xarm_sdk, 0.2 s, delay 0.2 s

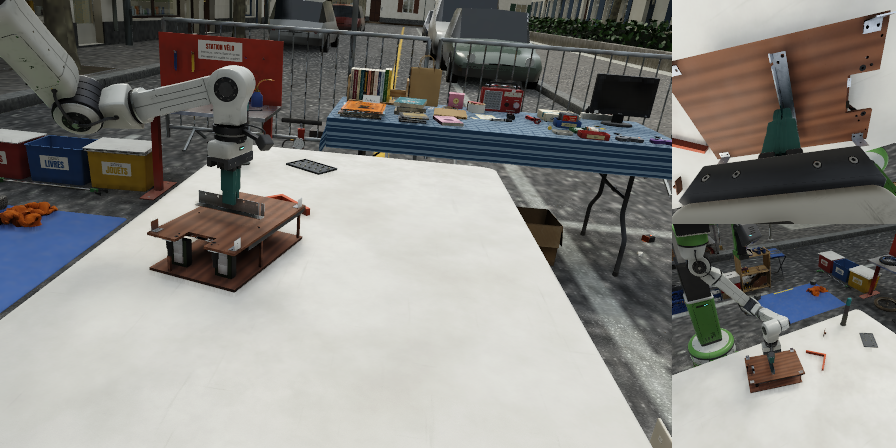R 723 199 888, 0 0 -100, -27 -96 0, 0. Base. Camera 1040 -853 1266, -8 93 -36, 99 12 7
arm.set_servo_cartesian([722.9, 198.7, 888.2, -179.9, 0.1, -15.4])
arm.set_gripper_position(3)
base.move(0.0, 0.0, 0.0)

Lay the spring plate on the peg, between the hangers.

arm.set_servo_cartesian([723.4, 199.4, 869.6, -179.9, 0.1, -15.4])
arm.set_gripper_position(0)
